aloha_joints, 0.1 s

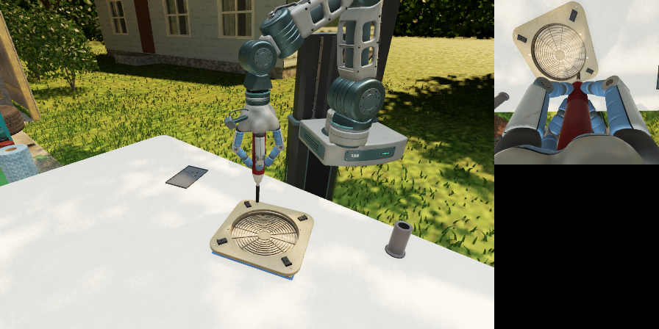R joints 27 53 2 125 -1 54 108, 261 -358 200, 0 3 -100, -99 13 0, 27, tips 0 -21 156, 23 0 156, 0 25 156, -23 0 157. Torso joints 595. Base. Camera 879 -498 523, -87 15 -47, 17 98 0
[0.472, 0.921, 0.039, 2.190, -0.012, 0.940, 1.887, 0.17, 0.000, -0.021, 0.156, 0.023, 0.000, 0.156, 0.000, 0.025, 0.156, -0.023, 0.000, 0.157, 0.595, 0.000, 0.000, 0.000]

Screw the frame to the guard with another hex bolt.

[0.383, 0.907, -0.013, 2.240, -0.029, 0.945, 1.926, 0.08, 0.001, 0.000, 0.145, -0.016, -0.001, 0.128, 0.004, -0.011, 0.132, 0.015, -0.001, 0.132, 0.595, 0.000, 0.000, 0.000]
